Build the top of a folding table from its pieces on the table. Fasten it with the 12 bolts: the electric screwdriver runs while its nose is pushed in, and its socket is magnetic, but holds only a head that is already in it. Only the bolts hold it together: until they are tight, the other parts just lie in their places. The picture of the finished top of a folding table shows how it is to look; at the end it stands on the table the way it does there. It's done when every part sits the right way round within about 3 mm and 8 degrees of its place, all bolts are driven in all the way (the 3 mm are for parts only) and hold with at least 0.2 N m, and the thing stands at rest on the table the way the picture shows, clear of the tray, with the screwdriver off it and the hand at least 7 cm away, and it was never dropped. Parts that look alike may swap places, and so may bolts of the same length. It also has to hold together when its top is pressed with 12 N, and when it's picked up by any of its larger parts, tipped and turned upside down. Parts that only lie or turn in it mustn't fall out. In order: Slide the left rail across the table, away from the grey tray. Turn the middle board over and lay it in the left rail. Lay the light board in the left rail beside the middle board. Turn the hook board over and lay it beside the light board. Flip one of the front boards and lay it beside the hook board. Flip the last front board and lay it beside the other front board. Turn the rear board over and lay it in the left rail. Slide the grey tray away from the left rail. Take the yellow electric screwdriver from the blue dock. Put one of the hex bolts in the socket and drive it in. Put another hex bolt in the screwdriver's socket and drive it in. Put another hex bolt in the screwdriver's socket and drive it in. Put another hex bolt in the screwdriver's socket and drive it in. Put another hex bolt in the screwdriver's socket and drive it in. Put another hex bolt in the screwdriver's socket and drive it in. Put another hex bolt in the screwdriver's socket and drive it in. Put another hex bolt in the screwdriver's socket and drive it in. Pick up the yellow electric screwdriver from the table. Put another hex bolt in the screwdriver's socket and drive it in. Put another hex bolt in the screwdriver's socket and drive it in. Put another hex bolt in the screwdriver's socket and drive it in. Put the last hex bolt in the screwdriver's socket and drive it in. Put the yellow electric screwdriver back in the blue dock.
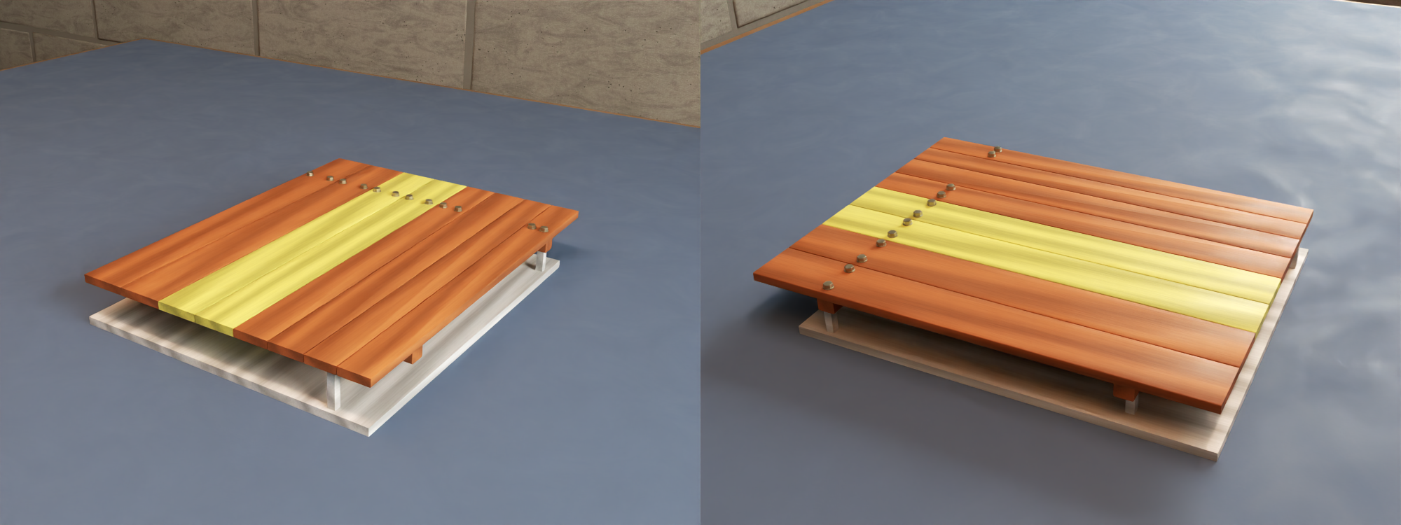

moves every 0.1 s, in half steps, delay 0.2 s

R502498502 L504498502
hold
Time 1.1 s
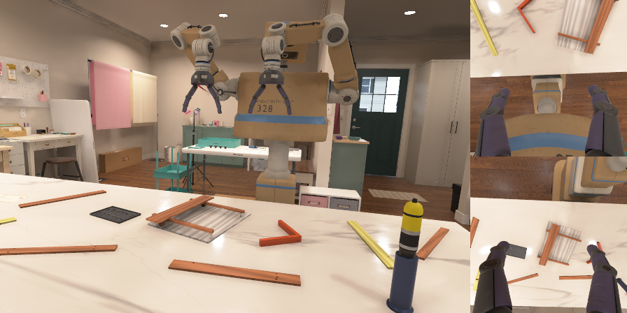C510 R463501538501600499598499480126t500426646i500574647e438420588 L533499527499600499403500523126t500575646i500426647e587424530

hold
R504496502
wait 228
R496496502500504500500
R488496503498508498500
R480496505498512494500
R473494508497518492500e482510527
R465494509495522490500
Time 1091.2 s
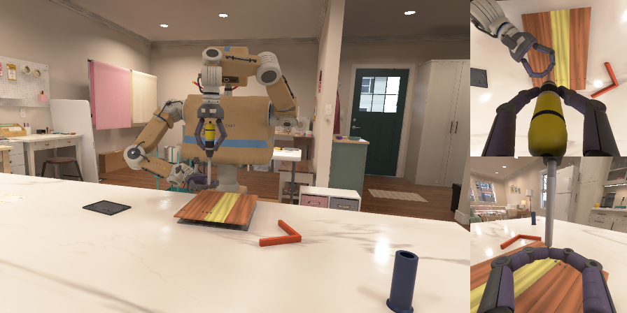C510 R479571496551503414414497449000t500493629i500506630e390557565 L475532493500600504597501477025t500521645i500480646e526463519

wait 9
Ri500497498
Rt500501500i500499500
Rt500498500i500502500
Rt500496500i500504500
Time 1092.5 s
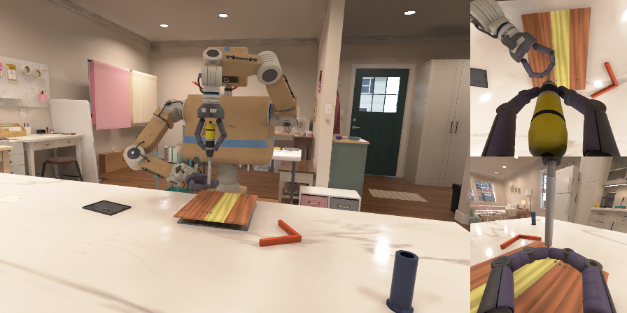C510 R479571496551503414414497449000t500493629i500506630e390557565 L475532493500600504597501477025t500521645i500480646e526462519

Rt500491501i500509500
Rt500493500
Rt500495500i500506501
hold
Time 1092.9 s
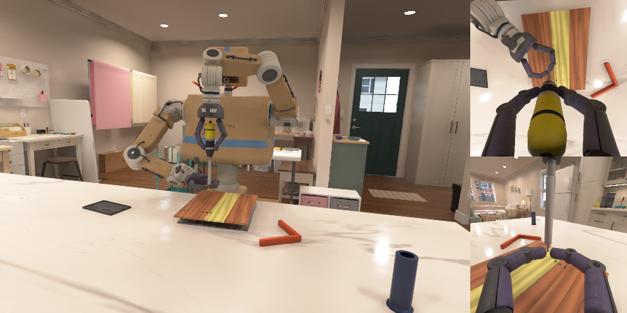C510 R479571496551503414414497449008t500487630i500511630e390557565 L475532493500600504597501477025t500521645i500480646e526462520

hold
Ri500501500
hold
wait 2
R500498502
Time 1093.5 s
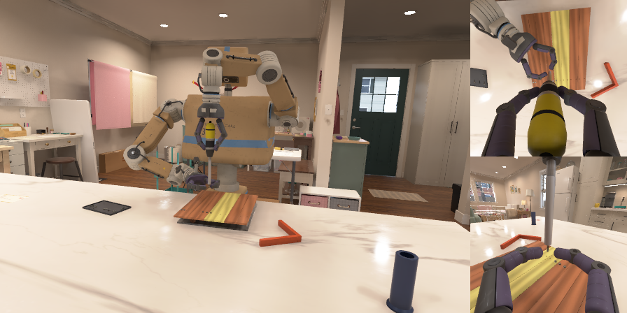C510 R479571496551503414414497449016t500483630i500516630e390557565 L475532493500600504597501477025t500521645i500480646e526462520

R498500506
R495504514
R490506521
R488508525
R490506523
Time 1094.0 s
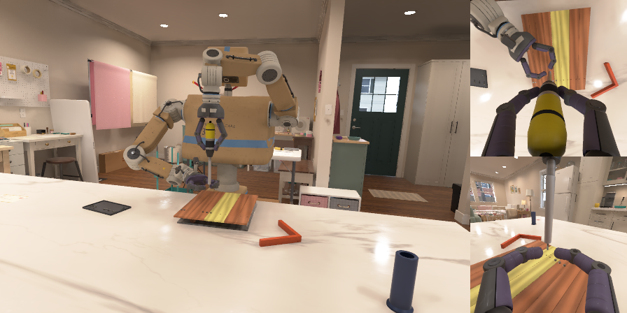C510 R478572497551503414414497449016t500483630i500516630e389557566 L475532493500600504597501477025t500521645i500480646e526462520

hold
R500500504
hold
hold
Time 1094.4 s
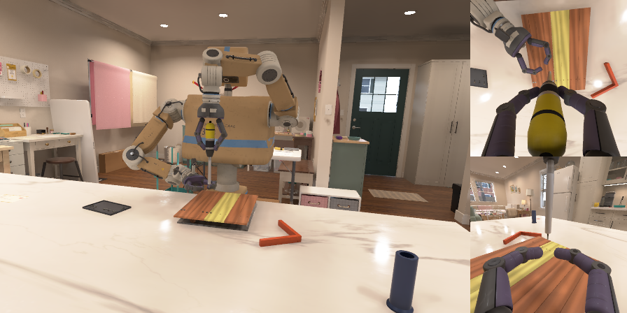C510 R476574501551503414414497449016t500483630i500516630e387558570 L475532493500600504597501477025t500521645i500480646e526462520

hold
hold
hold
hold
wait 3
